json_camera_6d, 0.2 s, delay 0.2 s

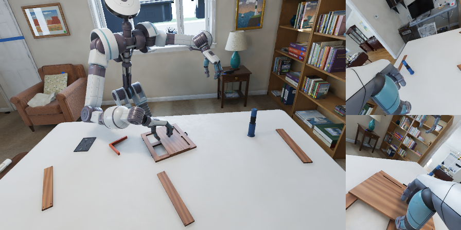R -62 133 1223, 22 82 52, 88 -40 25, 47, tips 21 24 153, 30 91 154, 6 91 154. L 267 -270 1301, 9 87 49, -68 -31 67, 45, tips 21 -25 153, 30 -91 155, 6 -91 154. Base. Camera 760, -9 -87 -49
{"right": {"position": [-0.062, 0.133, 1.223], "rotation": [-0.411, -0.405, 0.817, 0.884, -0.395, 0.249], "gripper": 0.047, "thumb": [0.021, 0.024, 0.153], "index": [0.030, 0.091, 0.154], "middle": [0.006, 0.091, 0.154]}, "left": {"position": [0.267, -0.270, 1.301], "rotation": [-0.733, 0.388, -0.559, -0.675, -0.311, 0.669], "gripper": 0.045, "thumb": [0.021, -0.025, 0.153], "index": [0.030, -0.091, 0.155], "middle": [0.006, -0.091, 0.154]}, "base": [0.000, 0.000, 0.000]}

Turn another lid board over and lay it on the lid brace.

{"right": {"position": [-0.069, 0.126, 1.209], "rotation": [-0.411, -0.405, 0.817, 0.884, -0.395, 0.249], "gripper": 0.046, "thumb": [0.021, 0.026, 0.153], "index": [0.030, 0.092, 0.154], "middle": [0.006, 0.092, 0.154]}, "left": {"position": [0.267, -0.270, 1.301], "rotation": [-0.733, 0.388, -0.559, -0.675, -0.311, 0.669], "gripper": 0.046, "thumb": [0.021, -0.025, 0.153], "index": [0.030, -0.091, 0.155], "middle": [0.006, -0.091, 0.154]}, "base": [0.000, 0.000, 0.000]}
